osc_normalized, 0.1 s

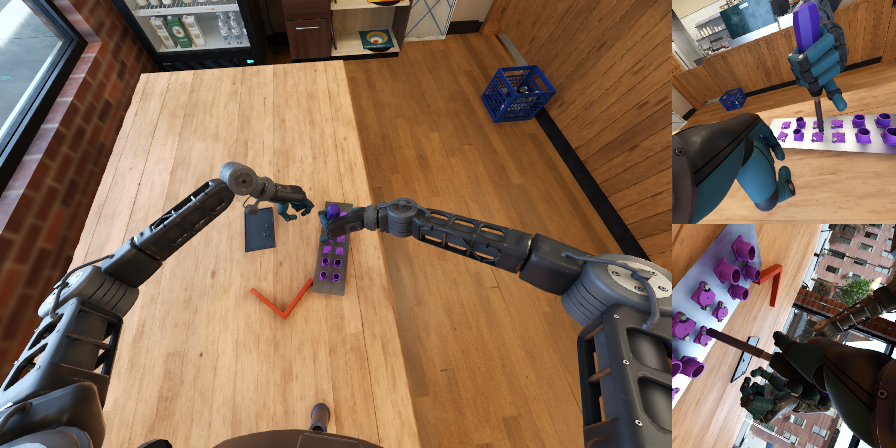R 507 86 141, 59 75 -29, -79 61 -2, 0, tips 66 95 79, 21 30 72, 5 27 64, -12 29 63. L 518 158 63, -22 -14 -97, -53 85 0, 3, tips 17 -33 107, 18 -60 108, 7 -43 74, -10 -40 66. Base. Head 7 66. Camera 219 7 705, 41 5 -91, 12 -99 0

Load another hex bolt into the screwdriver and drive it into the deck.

[0.000, 0.000, 0.000, 0.000, 0.000, 0.000, 1.00, 0.000, 0.000, 0.000, 0.000, 0.000, 0.000, 0.000, 0.000, 0.000, 0.000, 0.000, 0.000, 0.000, 0.000, 0.000, 0.000, 0.000, 0.000, 0.93, 0.000, 0.000, 0.000, 0.000, 0.000, 0.000, 0.000, 0.000, 0.000, 0.000, 0.000, 0.000, 0.000, 0.000, 0.000, 0.000, 0.000]
